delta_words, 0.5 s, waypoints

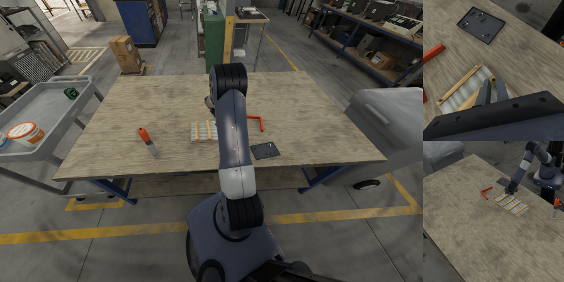R 117 638 540, 50 83 -27, -43 -3 -90, 14. Base. Camera 688, 0 80 60, 100 0 0

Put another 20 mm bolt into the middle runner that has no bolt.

R right 7 up 30 near 8 tipnear 3 ccw 8 tipright 2 B500500500
